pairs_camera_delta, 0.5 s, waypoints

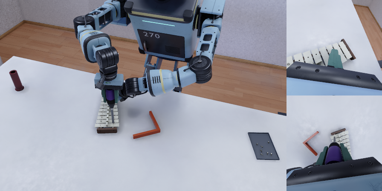R -139 17 1138, -1 78 63, -100 -5 5, 38. L -174 5 1362, -62 22 75, 55 -56 62, 0. Base. Camera 965, 0 -75 -67

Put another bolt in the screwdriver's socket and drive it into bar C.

R: position x=+1 y=+1 z=+1 rotation rx=+0.0 ry=+0.0 rz=+0.0 grip=-36 | L: position x=+0 y=+13 z=+11 rotation rx=-0.1 ry=+0.3 rz=+0.0 grip=+1
